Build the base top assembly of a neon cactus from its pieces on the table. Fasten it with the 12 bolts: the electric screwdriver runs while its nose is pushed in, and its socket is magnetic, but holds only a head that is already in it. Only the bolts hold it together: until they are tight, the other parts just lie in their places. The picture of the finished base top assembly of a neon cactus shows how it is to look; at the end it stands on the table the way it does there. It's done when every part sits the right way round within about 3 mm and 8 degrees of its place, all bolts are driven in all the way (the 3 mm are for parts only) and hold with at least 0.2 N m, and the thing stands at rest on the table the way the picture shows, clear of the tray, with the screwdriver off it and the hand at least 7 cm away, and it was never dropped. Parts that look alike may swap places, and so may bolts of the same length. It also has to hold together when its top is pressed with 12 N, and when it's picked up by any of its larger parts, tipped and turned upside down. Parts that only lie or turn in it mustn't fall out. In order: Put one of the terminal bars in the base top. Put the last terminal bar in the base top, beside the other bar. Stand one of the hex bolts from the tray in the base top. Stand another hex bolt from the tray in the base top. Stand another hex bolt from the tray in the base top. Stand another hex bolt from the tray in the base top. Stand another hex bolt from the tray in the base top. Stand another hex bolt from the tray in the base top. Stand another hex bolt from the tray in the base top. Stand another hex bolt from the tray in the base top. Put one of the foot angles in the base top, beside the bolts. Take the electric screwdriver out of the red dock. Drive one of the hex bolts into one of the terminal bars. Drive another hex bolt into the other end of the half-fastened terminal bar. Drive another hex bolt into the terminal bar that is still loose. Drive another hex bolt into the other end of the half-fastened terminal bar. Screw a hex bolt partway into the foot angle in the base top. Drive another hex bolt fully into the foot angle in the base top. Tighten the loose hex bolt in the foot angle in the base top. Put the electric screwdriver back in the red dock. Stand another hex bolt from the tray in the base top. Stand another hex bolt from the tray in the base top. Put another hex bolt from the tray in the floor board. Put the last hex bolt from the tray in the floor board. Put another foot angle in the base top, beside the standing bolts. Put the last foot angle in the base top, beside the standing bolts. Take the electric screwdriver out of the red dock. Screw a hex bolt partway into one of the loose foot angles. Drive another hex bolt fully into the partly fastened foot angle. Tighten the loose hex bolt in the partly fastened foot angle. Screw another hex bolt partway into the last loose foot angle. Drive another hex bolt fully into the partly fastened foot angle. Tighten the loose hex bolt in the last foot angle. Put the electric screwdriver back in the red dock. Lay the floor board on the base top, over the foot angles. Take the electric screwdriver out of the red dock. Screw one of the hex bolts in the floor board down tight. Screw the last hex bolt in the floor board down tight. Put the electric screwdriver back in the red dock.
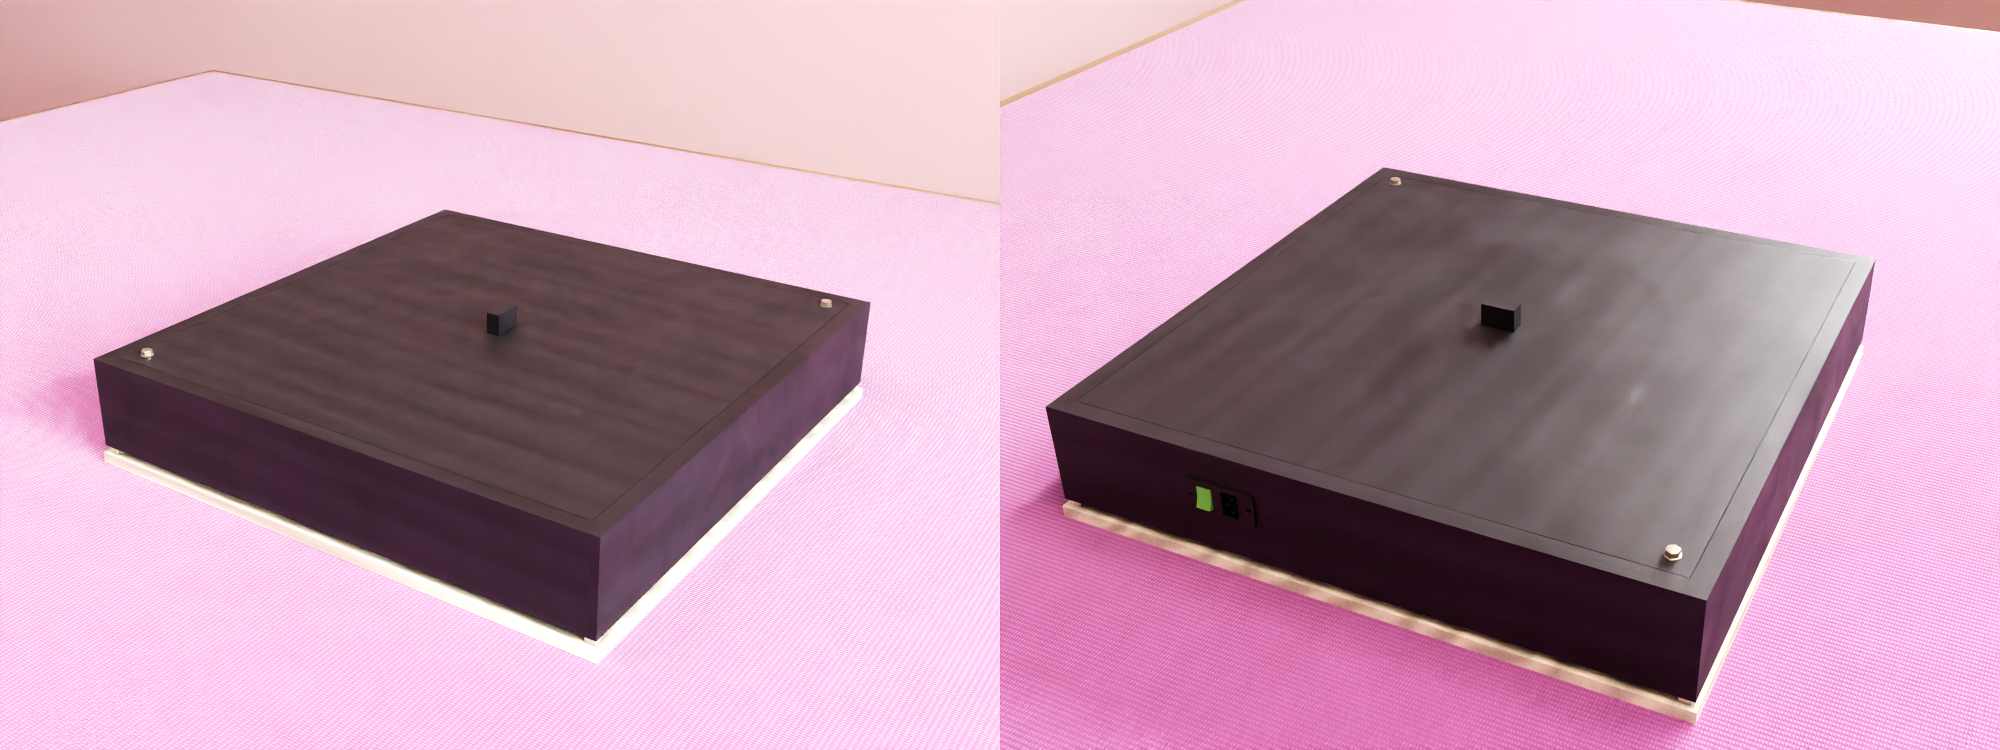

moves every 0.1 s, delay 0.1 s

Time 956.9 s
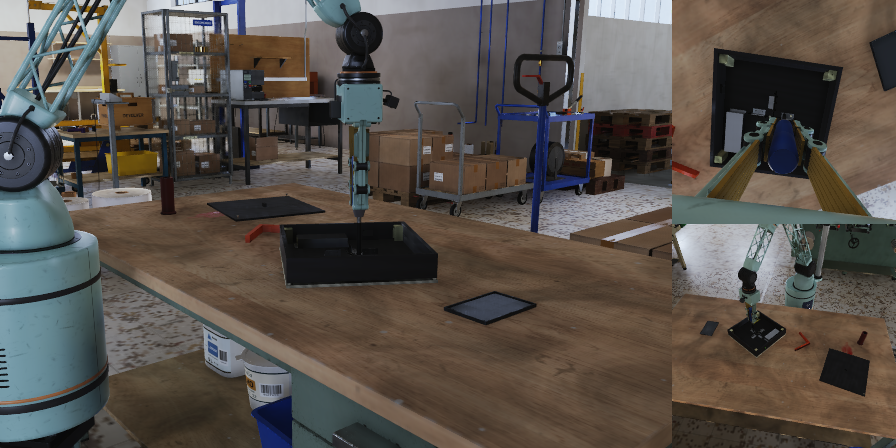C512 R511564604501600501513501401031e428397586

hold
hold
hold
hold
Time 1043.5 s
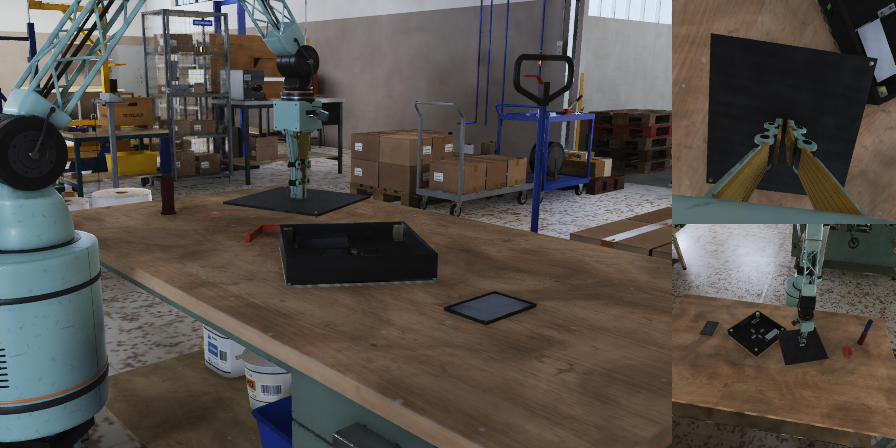C512 R476576691500600501455501411007e417405635

R516494458499492499500
R517495458498492499500
R517495458498491500500
R517494459498491500500
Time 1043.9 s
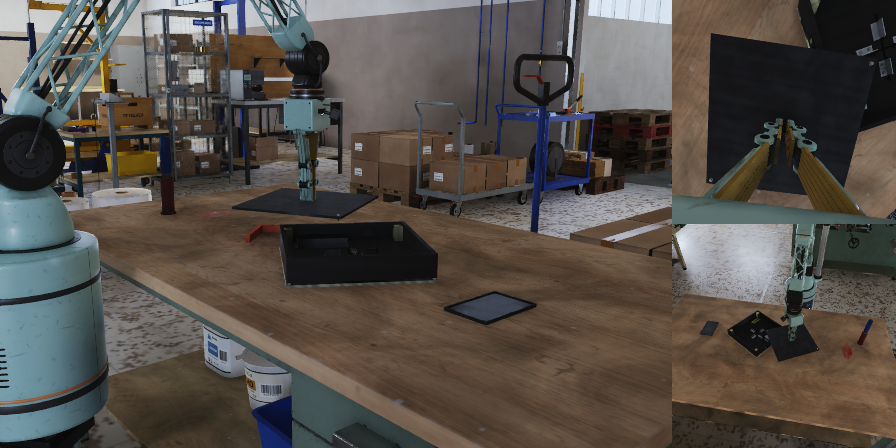C512 R483574672500600501468501405007e419402624

R517494460498492499500
R517496460498492499500
R516495459498492499500
R516494458499492500500
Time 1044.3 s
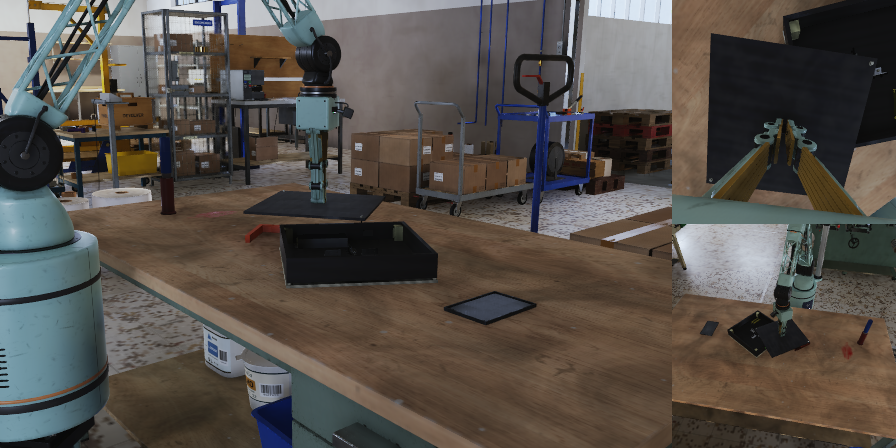C512 R490572655500600501480501402007e422399614

R516493458499491500500
R517494458498491499500
R517496458498492499500
R517496458498492499500
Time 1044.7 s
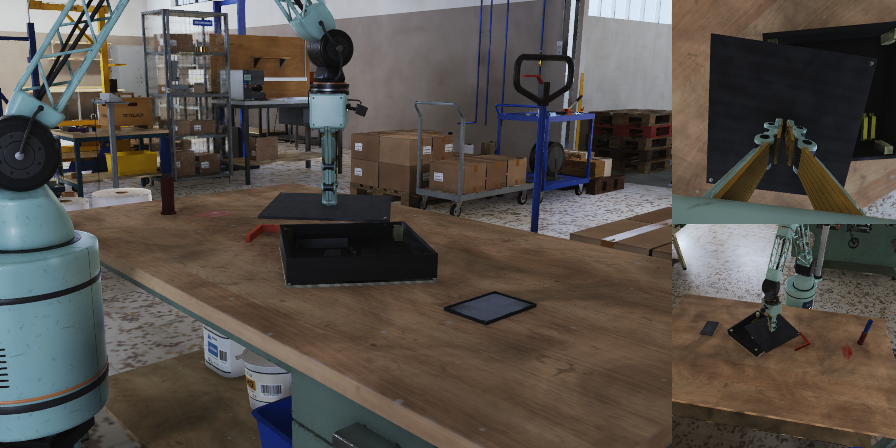C512 R497570637500600501494501400007e424398604

R518496459499491500500
R518498459499492499500
R519504459498492499500
R516513466498493499500
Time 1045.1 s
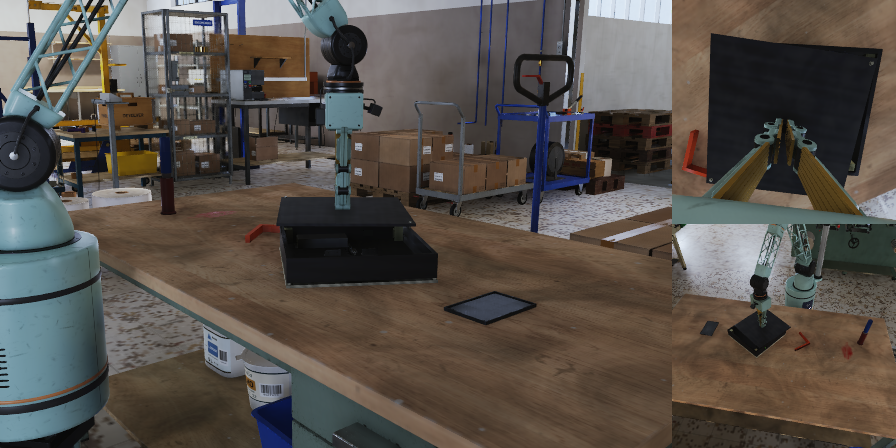C512 R505570619500600501508501400007e428398595

R512524476498495499500
R507526487
R502521495
R500512500
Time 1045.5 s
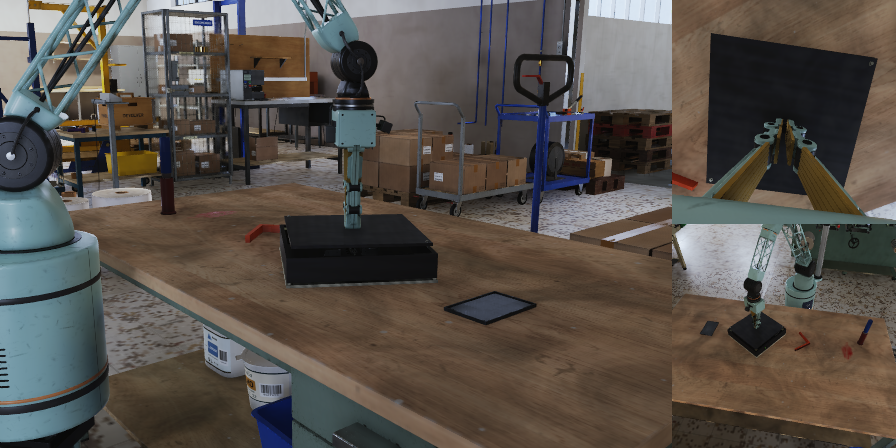C512 R508580611500600500512500401007e436403593

hold
hold
hold
hold
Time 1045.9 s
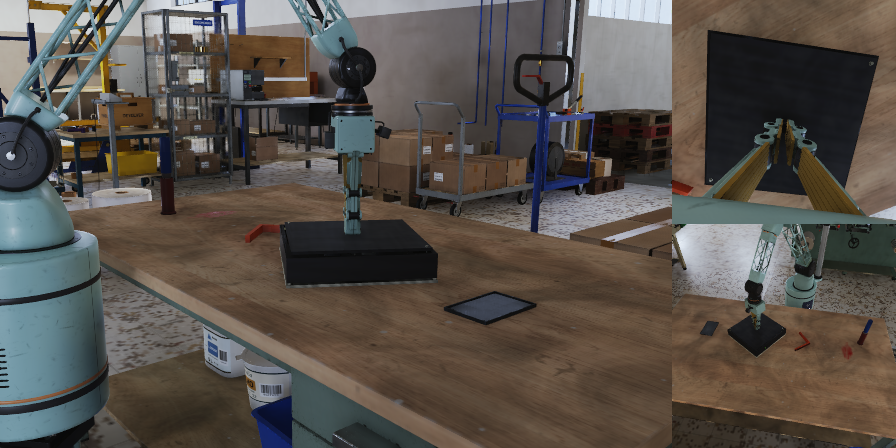C512 R508581612501600500512499401007e437403594

hold
hold
hold
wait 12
R500499500501499500500
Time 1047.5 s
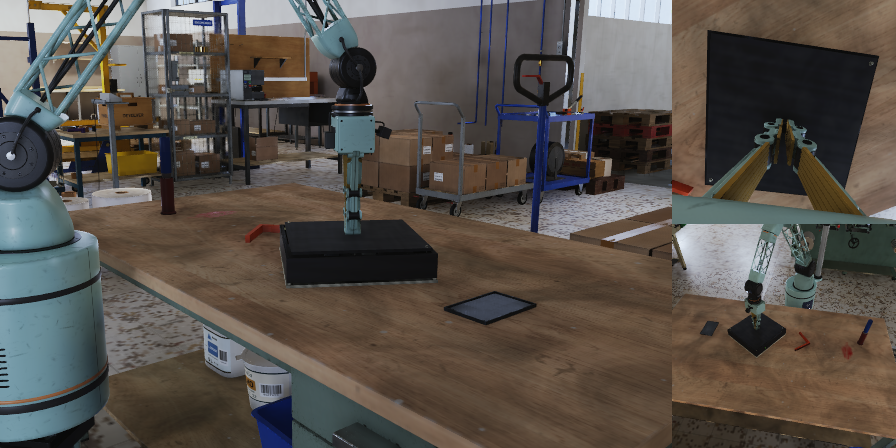C512 R508581612501600500512499401007e437404594

R499500501
R499500501502500499500
R499500501502500499500
R499499499
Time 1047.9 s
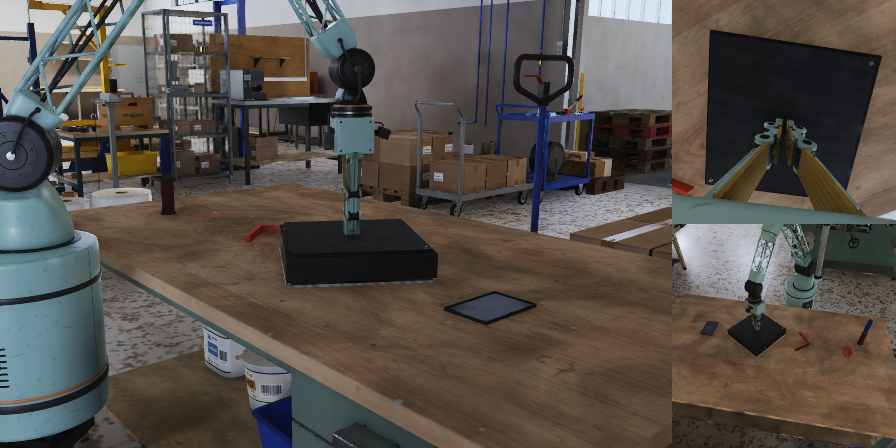C512 R508581612502600502513502401007e437403593

R499499499501500500500
R499499499
R499499499
R499500498
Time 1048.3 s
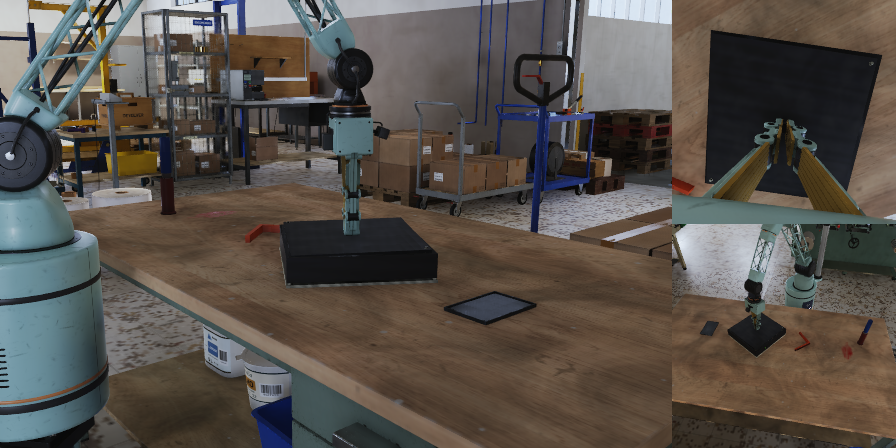C512 R508581612502600503513502401007e436403592

R499500499499500500500
R499501500499500501500
R499502500498500502500
R499502500
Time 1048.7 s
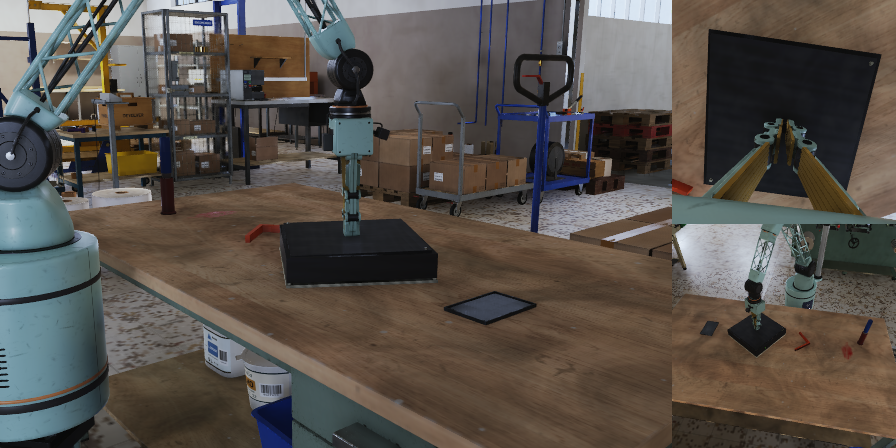C512 R508582611501600501513501401007e437404593

R499502500
R499502500
hold
hold
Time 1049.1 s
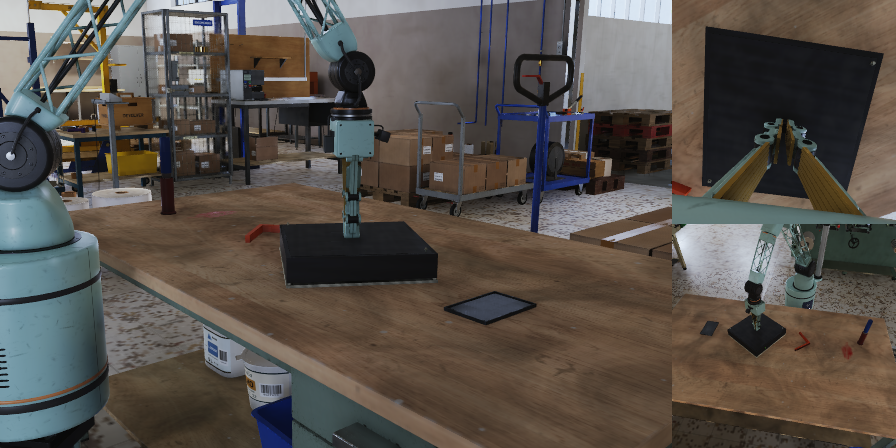C512 R508583611501600501513501401007e438404593

hold
hold
hold
hold
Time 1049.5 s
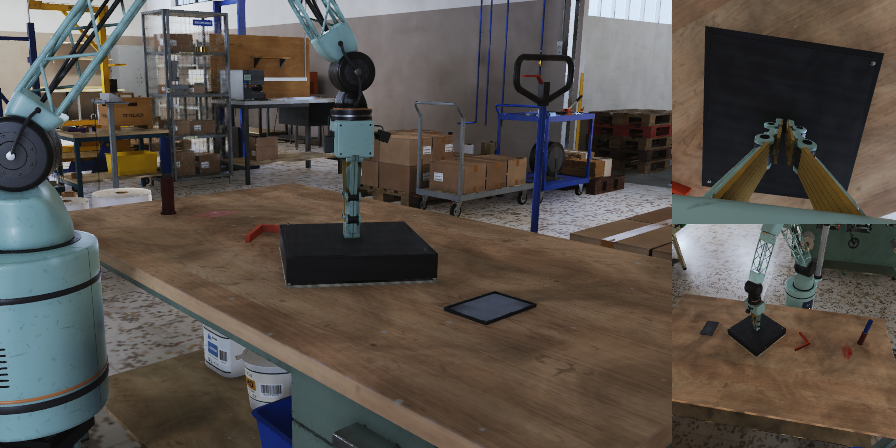C512 R508583611501600501513501401007e438404593

hold
R499501501
hold
hold
